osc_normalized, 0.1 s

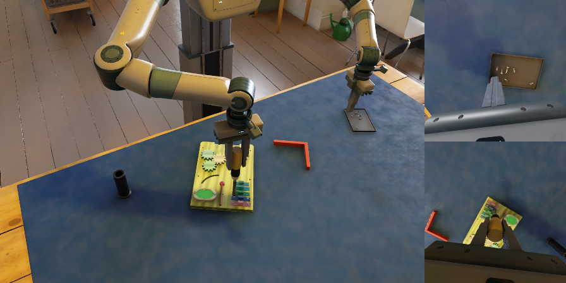R 608 -273 952, 0 0 -100, -20 -98 0, 34. L 437 420 782, -1 0 -100, 97 -23 0, 0. Base. Camera 1206 -673 1736, -64 34 -69, 47 88 0

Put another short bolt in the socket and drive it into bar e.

[0.000, 0.000, 0.000, 0.000, 0.000, 0.000, 1.00, 0.000, 0.000, 0.000, 0.000, 0.000, 0.000, 0.78, 0.000, 0.000, 0.000]
